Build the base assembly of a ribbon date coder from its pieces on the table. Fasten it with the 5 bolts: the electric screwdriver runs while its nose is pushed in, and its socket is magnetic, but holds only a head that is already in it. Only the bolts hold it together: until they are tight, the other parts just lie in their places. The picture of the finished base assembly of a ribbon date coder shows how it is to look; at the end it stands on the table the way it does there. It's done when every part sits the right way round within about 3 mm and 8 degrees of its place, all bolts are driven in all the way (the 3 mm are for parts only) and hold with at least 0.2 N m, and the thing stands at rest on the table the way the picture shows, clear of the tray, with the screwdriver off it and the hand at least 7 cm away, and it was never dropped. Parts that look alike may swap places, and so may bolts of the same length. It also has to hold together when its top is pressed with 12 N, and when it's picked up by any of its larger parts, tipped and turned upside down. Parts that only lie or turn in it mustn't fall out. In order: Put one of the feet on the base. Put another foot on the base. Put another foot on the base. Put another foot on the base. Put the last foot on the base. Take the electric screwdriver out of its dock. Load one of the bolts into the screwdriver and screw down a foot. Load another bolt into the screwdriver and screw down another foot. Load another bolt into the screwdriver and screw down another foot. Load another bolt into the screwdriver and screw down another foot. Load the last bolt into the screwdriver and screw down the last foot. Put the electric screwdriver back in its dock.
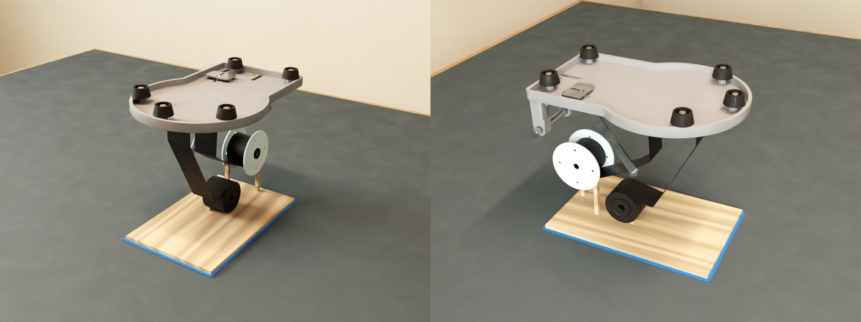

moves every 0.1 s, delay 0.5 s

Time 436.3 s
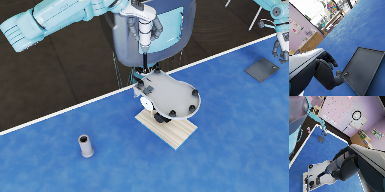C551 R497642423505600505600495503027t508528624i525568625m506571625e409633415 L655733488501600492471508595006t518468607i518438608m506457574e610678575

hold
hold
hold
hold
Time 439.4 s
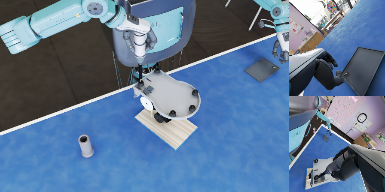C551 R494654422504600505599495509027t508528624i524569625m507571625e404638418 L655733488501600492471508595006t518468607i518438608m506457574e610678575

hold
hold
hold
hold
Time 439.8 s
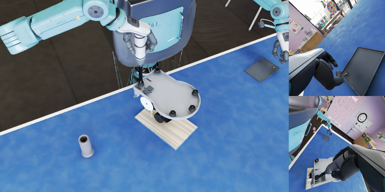C551 R494655422504600505599495509027t508528624i524569625m507571625e404639419 L655733488501600492471508595006t518468607i518438608m506457574e610678575

hold
hold
hold
hold
hold
Rm500491497
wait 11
R499499501
R498500503
hold
R499499501
hold
hold
hold
hold
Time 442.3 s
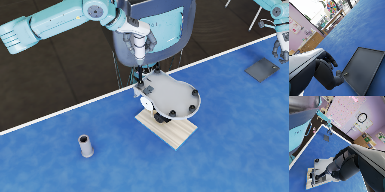C551 R494656423504600505599495510027t508528624i524569625m507571625e403639419 L655733488501600492471508595006t518468607i518438608m506457574e610678575

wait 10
R500500501
R499501501
R499502500
R499503500
R500499500m499491497
hold
hold
hold
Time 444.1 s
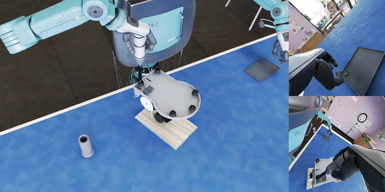C551 R494656423504600505599495510027t508528624i524569625m507571625e403639419 L655733488501600492471508595006t518468607i518438608m506457574e610678575

hold
Rt504516496i499492498
hold
hold
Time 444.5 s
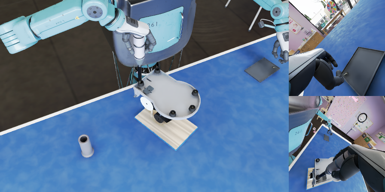C551 R494656423504600505599495509027t508528624i524569625m506571625e403639419 L655733488501600492471508595006t518468607i518438608m506457574e610678575

hold
R500498499
hold
R500497500
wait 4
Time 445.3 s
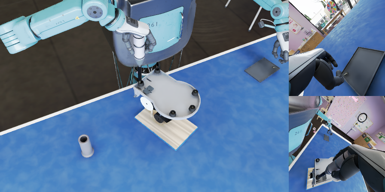C551 R494656423504600505599495509027t508528624i525568625m506571625e403639419 L655733488501600492471508595006t518468607i518438608m506457574e610678575

Rt503517495
hold
hold
hold
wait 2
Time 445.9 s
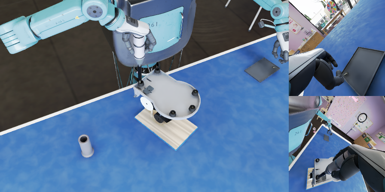C551 R494656423504600505599495510027t508528624i525568625m506571625e403639419 L655733488501600492471508595006t518468607i518438608m506457574e610678575

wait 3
R500500500
R500501501
R500502501
R500503500
R500499500
Rt503516496
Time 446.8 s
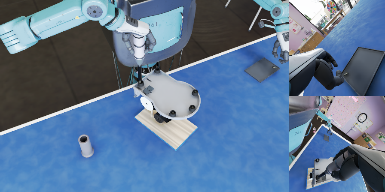C551 R494656423504600505599495509027t508528624i525568625m506571625e403639419 L655733488501600492471508595006t518468607i518438608m506457574e610678575

R501499501
hold
hold
hold
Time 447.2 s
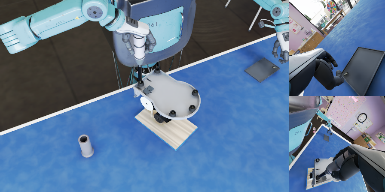C551 R494656423505600504599495509027t508528623i525568625m506571625e402639420 L655733488501600492471508595006t518468607i518438608m506457574e610678575

hold
hold
hold
hold
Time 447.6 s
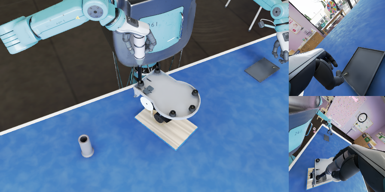C551 R494656423504600504599495510027t507528624i525568625m506571625e403639419 L655733488501600492471508595006t518468607i518438608m506457574e610678575

R501498499
hold
hold
hold
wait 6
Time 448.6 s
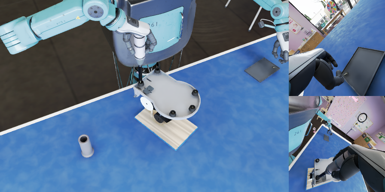C551 R494656423504600505599495509027t507528624i525568625m506571625e403639419 L655733488501600492471508595006t518468607i518438608m506457574e610678575

hold
hold
hold
R500498500
R499498500
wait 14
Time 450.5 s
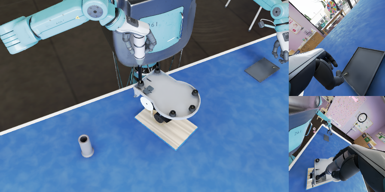C551 R494656423504600505599495509027t507528624i525568625m506571625e403639419 L655733488501600492471508595006t518468607i518438608m506457574e610678575

hold
R500499501
R500500501
R499502500
R499503500
R500499500
hold
R501499500
hold
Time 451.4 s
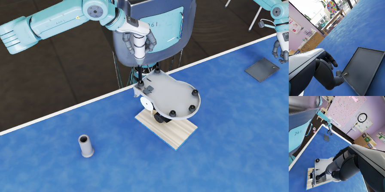C551 R494656423505600504599495510027t507528624i525568625m506571625e403639419 L655733488501600492471508595006t518468607i518438608m506457574e610678575

hold
hold
hold
hold
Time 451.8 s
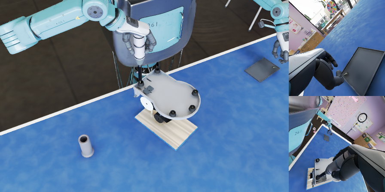C551 R494656423504600505599495509027t507528624i525568625m506571625e403639419 L655733488501600492471508595006t518468607i518438608m506457574e610678575

hold
hold
R500498500
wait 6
Rm500492498
hold
hold
hold
hold
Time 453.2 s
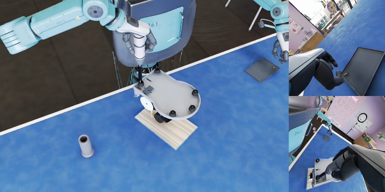C551 R494656423504600505599495510027t507527624i525568625m506571625e403639419 L655733488501600492471508595006t518468607i518438608m506457574e610678575

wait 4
Rt504516496m500491497
R499500500i498492498
R499501500
R500503501
R500499500
R500498500
hold
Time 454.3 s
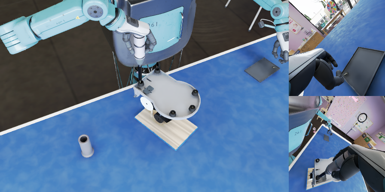C551 R494656423504600505599495509027t507528624i525568625m507571625e403639419 L655733488501600492471508595006t518468607i518438608m506457574e610678575

hold
hold
hold
hold
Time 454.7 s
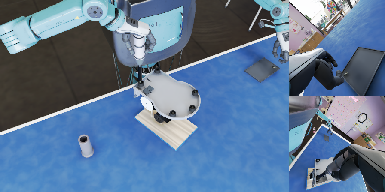C551 R494656423505600504599495509027t507527624i524568625m507571625e403639419 L655733488501600492471508595006t518468607i518438608m506457574e610678575

hold
R501499500
hold
R501498500
R500498501
hold
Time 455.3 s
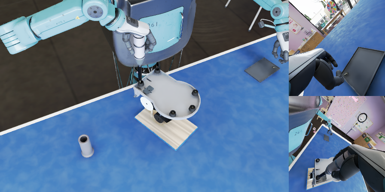C551 R494656423504600505599495510027t508527624i524568625m507571625e403639419 L655733488501600492471508595006t518468607i518438608m506457574e610678575

hold
hold
hold
hold
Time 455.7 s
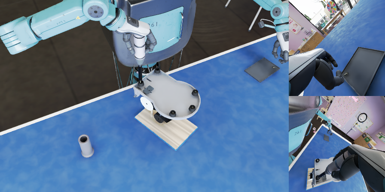C551 R494656423504600505599495509027t508527624i524568625m507571625e403639419 L655733488501600492471508595006t518468607i518438608m506457574e610678575

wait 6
R500498499
R499498498
hold
hold
hold
hold
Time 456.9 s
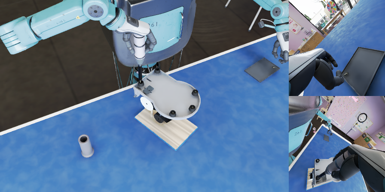C551 R494656423504600505599495509027t508527624i524568625m507571625e403639419 L655733488501600492471508595006t518468607i518438608m506457574e610678575

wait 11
Rt503516496
R501500500
R501502500
R500503501
R500499500
hold
R501499500
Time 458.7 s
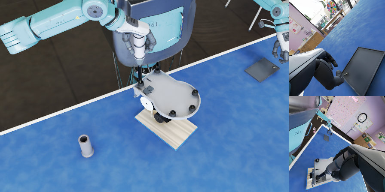C551 R494656423504600505599495509027t508527624i524568625m507571625e403639419 L655733488501600492471508595006t518468607i518438608m506457574e610678575

hold
hold
hold
hold
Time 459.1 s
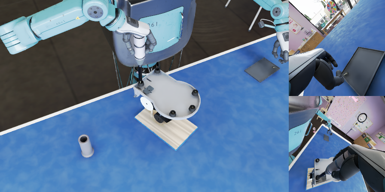C551 R494656423504600504599495509027t507527624i524568625m507571625e403639419 L655733488501600492471508595006t518468607i518438608m506457574e610678575

hold
hold
hold
R499498500
hold
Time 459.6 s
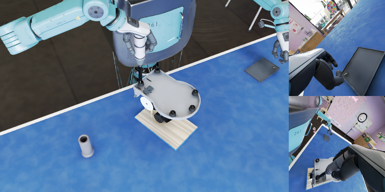C551 R494656423504600504599495509027t507527624i524568625m507571625e403639419 L655733488501600492471508595006t518468607i518438608m506457574e610678575

hold
hold
hold
hold
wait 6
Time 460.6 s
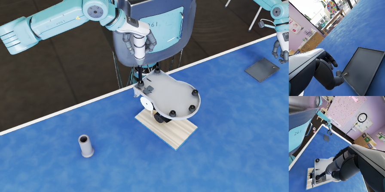C551 R494656423504600505599495509027t507527624i524568625m507571625e403639419 L655733488501600492471508595006t518468607i518438608m506457574e610678575

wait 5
R500500500
R500502500
R500503499
R500499500m500492498
hold
hold
R500499500t504516496
hold
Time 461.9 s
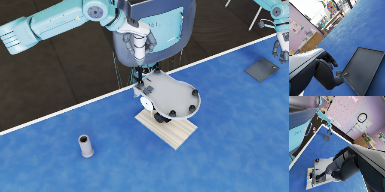C551 R494656423505600504599495509027t507527624i524568625m507571625e403639419 L655733488501600492471508595006t518468607i518438608m506457574e610678575

hold
hold
hold
hold
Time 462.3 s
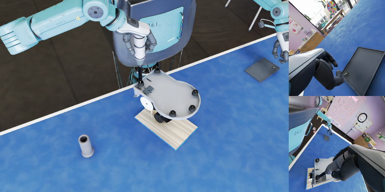C551 R494656423504600504599495509027t507527624i524568625m507571625e403639419 L655733488501600492471508595006t518468607i518438608m506457574e610678575

hold
hold
R499498501
hold
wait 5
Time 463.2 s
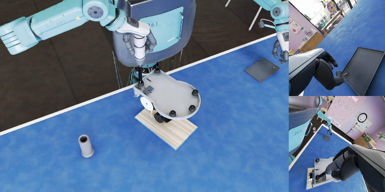C551 R494656423504600505599495510027t507527624i524568625m507571625e403639419 L655733488501600492471508595006t518468607i518438608m506457574e610678575

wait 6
R500498499
R501498498m499491497
R501498498
hold
hold
hold
hold
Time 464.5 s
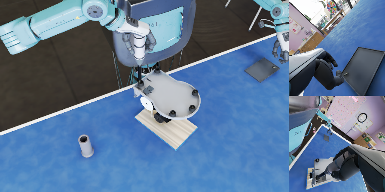C551 R494656423504600505599495509027t508527624i524568625m507571626e403639419 L655733488501600492471508595006t518468607i518438608m506457574e610678575

Ri499492498
hold
hold
hold
hold
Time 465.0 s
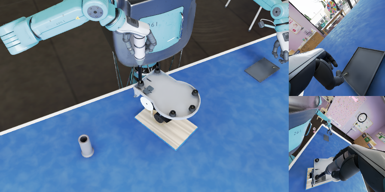C551 R494656422504600505599495509027t508527624i524568625m506571625e403639419 L655733488501600492471508595006t518468607i518438608m506457574e610678575

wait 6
R499500501
R499502501t503516496
R500503501
R500504500
R500499500
hold
R500499500
hold
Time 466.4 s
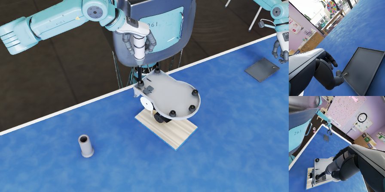C551 R494656423504600505599495509027t508527624i525568625m506571625e403639419 L655733488501600492471508595006t518468607i518438608m506457574e610678575

hold
hold
hold
hold
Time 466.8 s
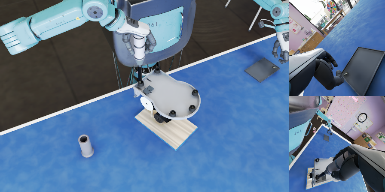C551 R494656423504600504599495509027t507527624i525568625m506570625e403639419 L655733488501600492471508595006t518468607i518438608m506457574e610678575

R501498501
R502498502
hold
hold
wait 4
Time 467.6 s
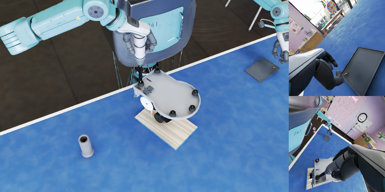C551 R494656423504600504599495509027t507527624i525568625m506570625e403639419 L655733488501600492471508595006t518468607i518438608m506457574e610678575

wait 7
R499498501
hold
hold
hold
hold
hold
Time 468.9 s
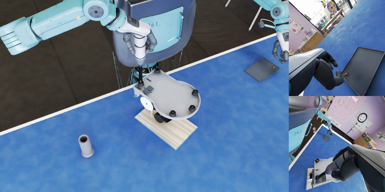C551 R494656423504600505599495509027t507527624i525568625m506570625e403639419 L655733488501600492471508595006t518468607i518438608m506457574e610678575

hold
hold
hold
hold
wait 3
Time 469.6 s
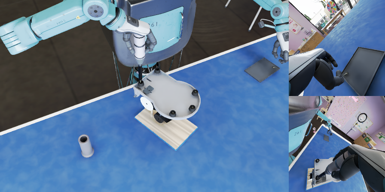C551 R494656423504600505599495509027t507527624i525568625m506570625e403639419 L655733488501600492471508595006t518468607i518438608m506457574e610678575

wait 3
Rt502516496
R500500500
R501501500t503516496
R501502501m501492497
R500503500
R500499500
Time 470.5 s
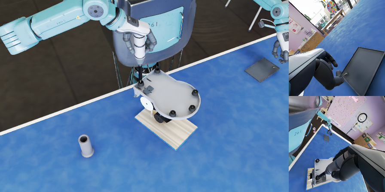C551 R494656423504600505599495509027t507527624i525568625m506570625e403639419 L655733488501600492471508595006t518468607i518438608m506457574e610678575

hold
hold
Rt504516496
R500499501
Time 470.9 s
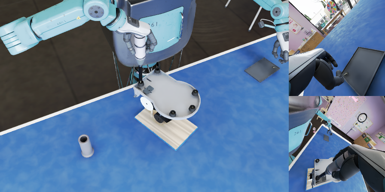C551 R494656423505600504599495509027t507527624i525568625m507570625e403639419 L655733488501600492471508595006t518468607i518438608m506457574e610678575

hold
hold
hold
R500500501t505516496
R500499501
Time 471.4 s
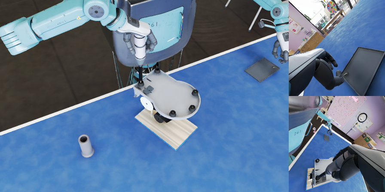C551 R494656423504600504599495509027t507527624i525568625m507571625e403639419 L655733488501600492471508595006t518468607i518438608m506457574e610678575

R499498501m499492498
hold
hold
hold
hold
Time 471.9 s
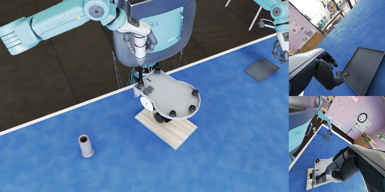C551 R494656424504600504599495510027t507527624i525568625m507571625e403639419 L655733488501600492471508595006t518468607i518438608m506457574e610678575

hold
hold
hold
hold
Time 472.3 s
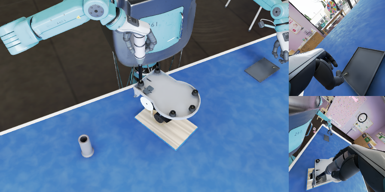C551 R494656424504600504599495510027t508527624i525568625m507570625e403639419 L655733488501600492471508595006t518468607i518438608m506457574e610678575

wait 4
R500499499
hold
R500498499
hold
hold
hold
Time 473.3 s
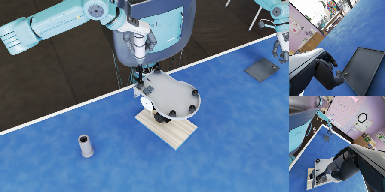C551 R494656424504600504599495509027t508527624i525568625m507570625e403639419 L655733488501600492471508595006t518468607i518438608m506457574e610678575

Rt503517496
hold
hold
hold
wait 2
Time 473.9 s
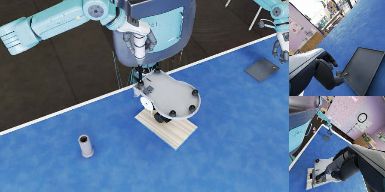C551 R494656423504600505599495509027t508527624i525568625m507570625e403639419 L655733488501600492471508595006t518468607i518438608m506457574e610678575

hold
hold
hold
hold
R500500500
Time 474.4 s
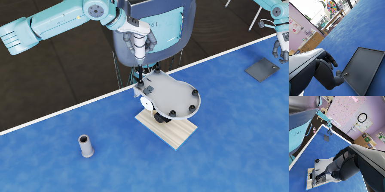C551 R494656423504600505599495509027t507527624i525568625m507571625e403639419 L655733488501600492471508595006t518468607i518438608m506457574e610678575

R500500499
R500501499t504517496
R500502500
R500499500
R500499501
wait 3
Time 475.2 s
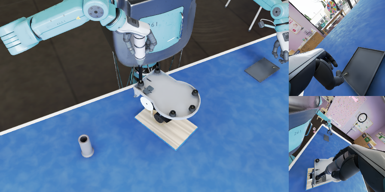C551 R494656423505600504599495509027t507527624i525568625m507571625e403639419 L655733488501600492471508595006t518468607i518438608m506457574e610678575

hold
hold
hold
hold
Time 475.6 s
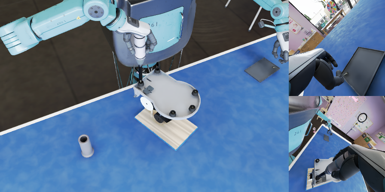C551 R494656423504600505599495509027t507527624i525568625m507571625e403639419 L655733488501600492471508595006t518468607i518438608m506457574e610678575

hold
R499498499
Rt505517496
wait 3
Rt503517495
hold
hold
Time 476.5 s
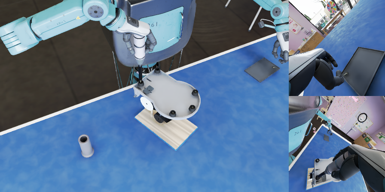C551 R494656423504600505599495510027t508527624i525568625m507571625e403639419 L655733488501600492471508595006t518468607i518438608m506457574e610678575

hold
Rm500491497
Rt504516496
hold
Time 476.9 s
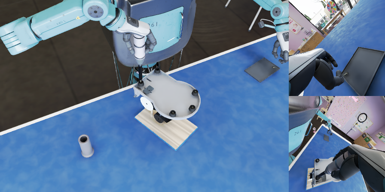C551 R494656423504600505599495510027t508527624i525568625m507570625e403639419 L655733488501600492471508595006t518468607i518438608m506457574e610678575

hold
R499499500
R498498499
hold
hold
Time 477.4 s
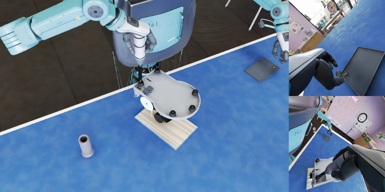C551 R494656423504600505599495509027t508527624i525568625m507571625e403639419 L655733488501600492471508595006t518468607i518438608m506457574e610678575

hold
hold
hold
hold
